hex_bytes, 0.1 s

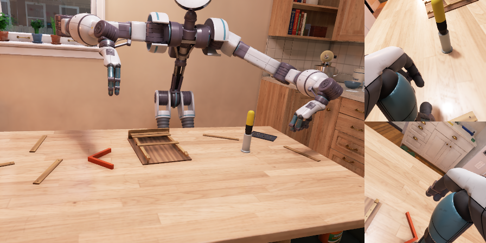R -274 234 1202, 1 100 0, 29 0 -96, 119, tips 21 -13 152, 30 130 154, 6 130 154. L 612 414 1361, -4 98 20, 83 -8 55, 20, tips 24 -30 134, 25 -86 136, 8 -54 92. Base. Camera 539, 2 29 96, 100 -8 0

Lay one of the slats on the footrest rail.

8008008008008008000008008008008008008008008008007C287689D83B7BB834D61800800800800800800800800800800800800
